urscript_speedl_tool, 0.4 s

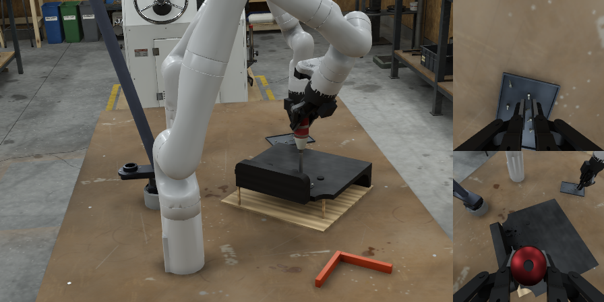R 172 559 1519, -31 82 48, 85 1 53, 37. L 219 778 2031, 0 100 0, 50 0 -86, 10. Camera 814, -2 38 92, 100 4 0

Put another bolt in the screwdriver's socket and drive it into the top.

speedl(in_tool([0.025, -0.002, -0.033, 0.00, 0.00, 0.00]), a=5) # right
rq_move(173) # right
speedl(in_tool([0.000, 0.000, 0.020, 0.00, 0.00, 0.00]), a=5) # left
rq_move(225) # left
